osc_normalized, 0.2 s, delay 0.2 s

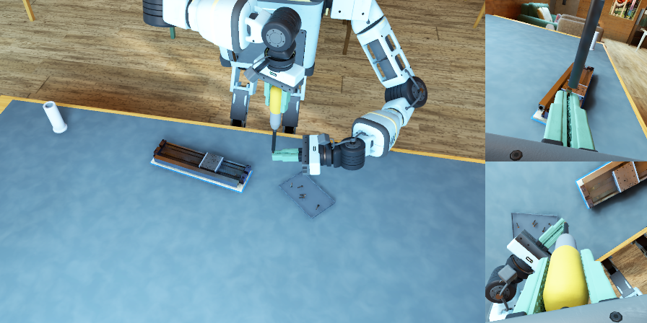R 462 89 322, 0 0 -100, -43 -90 0, 34. L 464 100 130, 8 -99 -15, -100 -8 0, 2. Base. Camera 1236 161 1013, -63 -13 -76, -19 98 -1

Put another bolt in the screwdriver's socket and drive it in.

[0.006, 0.001, 0.002, 0.000, 0.001, 0.125, 0.99, 0.004, -0.004, 0.008, 0.000, 0.000, 0.000, 1.00, 0.000, 0.000, 0.000]
